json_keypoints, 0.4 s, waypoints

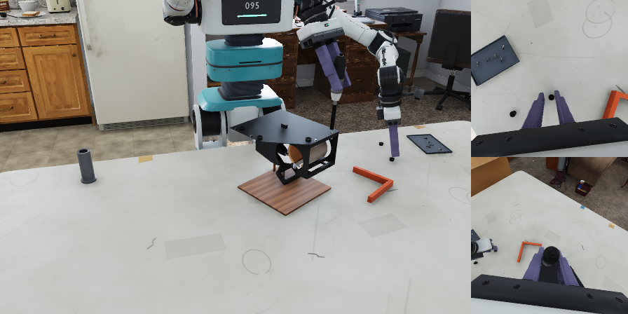R 597 119 331, 46 28 -84, 51 -86 0, 30. L 461 420 37, 11 21 -97, 87 -49 -1, 27. Base. Camera 1528 -378 659, -86 20 -47, 23 97 0
{"right": {"points": [541.3, 85.0, 432.2, 584.2, 140.0, 331.4, 609.8, 97.2, 331.3]}, "left": {"points": [447.7, 394.3, 153.8, 481.5, 408.5, 37.2, 440.6, 431.3, 37.5]}, "base": [0.0, 0.0, 0.000]}

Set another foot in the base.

{"right": {"points": [540.6, 85.1, 441.6, 591.1, 127.8, 340.9, 601.8, 109.8, 340.8]}, "left": {"points": [447.8, 394.3, 153.4, 481.5, 408.5, 36.7, 440.7, 431.2, 37.1]}}
